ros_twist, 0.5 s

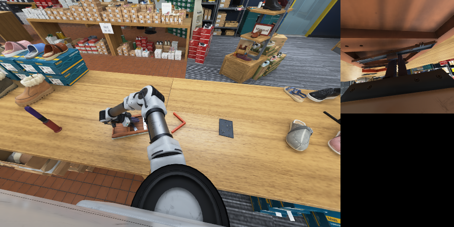R 704 332 32, 49 -51 -71, 72 70 0, 6. Base. Head 9 50. Camera 246 12 705, 64 10 -77, 16 -99 0

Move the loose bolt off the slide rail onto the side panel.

twist: {linear: {x: 0.000, y: 0.000, z: -0.001}, angular: {x: 0.00, y: 0.00, z: 0.00}}
gripper: {position: 0.021}
cmd_vel: {linear: {x: 0.000, y: 0.000}, angular: {z: 0.000}}
head: {pan: 0.00, tilt: 0.00}
